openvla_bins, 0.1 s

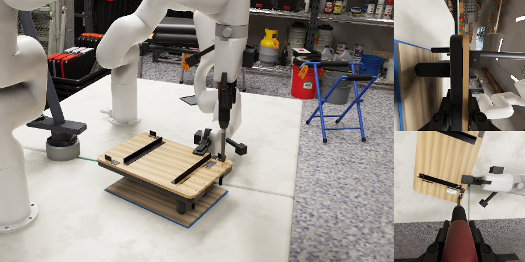R 76 -85 1009, -2 91 42, 29 -40 87, 33. L 11 67 1138, -38 39 -83, 3 -90 -44, 23. Camera 610, 5 -91 -40

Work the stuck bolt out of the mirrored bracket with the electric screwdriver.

128 128 128 128 128 128 0 128 128 128 128 128 128 1
